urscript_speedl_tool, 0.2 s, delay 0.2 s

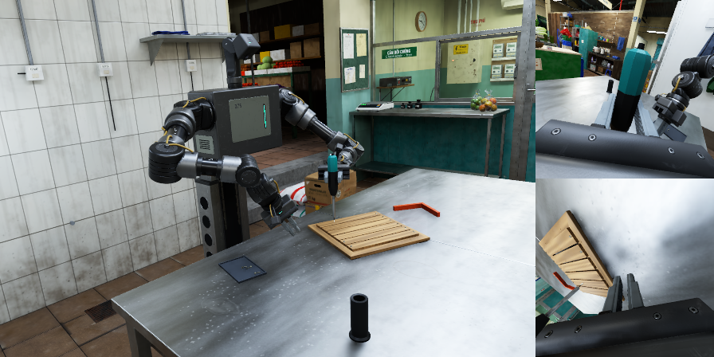R 52 509 1250, 47 83 30, -84 53 -11, 10. L 196 360 1313, -19 1 -98, -98 0 19, 32. Base. Camera 588, -2 25 97, 100 7 0

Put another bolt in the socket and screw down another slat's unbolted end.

speedl(in_tool([0.107, 0.072, -0.060, -0.34, 0.32, 1.02]), a=5) # right
rq_move(232) # right
speedl(in_tool([-0.033, -0.012, 0.041, 0.00, 0.00, 0.00]), a=5) # left
rq_move(254) # left
set_base([0.000, 0.000, 0.00])
